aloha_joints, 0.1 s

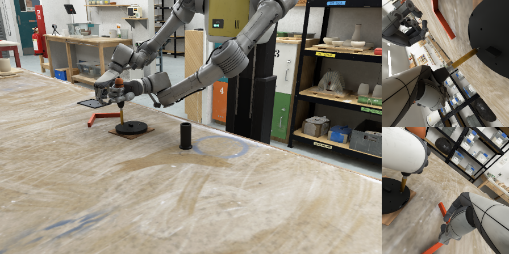R joints 15 44 -36 114 16 -71 51, 585 -289 73, 0 0 -100, 100 -3 0, 0, tips 18 39 122, 19 63 124, 7 47 80, -11 43 71. L joints 58 11 -99 74 -33 -73 30, 685 -99 146, 91 41 -7, -41 91 5, 0, tips 22 -64 115, 22 -41 73, 5 -40 72, -10 -37 66. Torso joints 781. Base. Camera 1307 857 457, -69 -63 -35, -67 74 1
[1.016, 0.187, -1.727, 1.286, -0.571, -1.272, 0.520, 0.00, 0.022, -0.064, 0.115, 0.022, -0.041, 0.073, 0.005, -0.040, 0.072, -0.010, -0.037, 0.066, 0.259, 0.760, -0.623, 1.991, 0.274, -1.247, 0.897, 0.00, 0.018, 0.039, 0.122, 0.019, 0.063, 0.124, 0.007, 0.047, 0.080, -0.011, 0.043, 0.071, 0.781, 0.000, 0.000, 0.000]

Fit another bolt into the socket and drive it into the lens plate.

[1.014, 0.190, -1.726, 1.288, -0.570, -1.269, 0.522, 0.00, 0.024, -0.071, 0.111, 0.022, -0.049, 0.061, 0.006, -0.049, 0.063, -0.010, -0.045, 0.059, 0.258, 0.760, -0.623, 1.991, 0.274, -1.247, 0.898, 0.00, 0.018, 0.039, 0.122, 0.019, 0.063, 0.124, 0.007, 0.047, 0.080, -0.011, 0.043, 0.071, 0.781, 0.000, 0.000, 0.000]
